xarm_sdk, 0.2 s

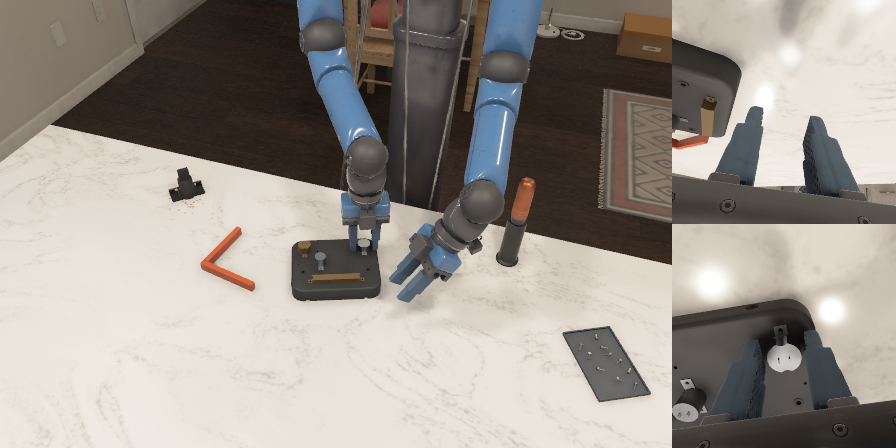R 376 41 808, 0 0 -100, -48 88 0, 35. L 487 166 840, 37 -45 -81, 77 64 0, 36. Base. Camera 1206 360 1674, -67 -31 -68, -42 91 0
right.set_servo_cartesian([375.6, 41.2, 807.7, 180.0, -0.1, -151.3])
right.set_gripper_position(317)
left.set_servo_cartesian([487.2, 165.7, 840.3, -180.0, 36.0, 129.6])
left.set_gripper_position(322)
base.move(0.0, 0.0, 0.0)

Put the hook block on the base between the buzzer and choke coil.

right.set_servo_cartesian([375.7, 41.3, 808.1, 179.9, -0.1, -151.3])
right.set_gripper_position(363)
left.set_servo_cartesian([487.4, 165.6, 840.4, -180.2, 36.0, 129.5])
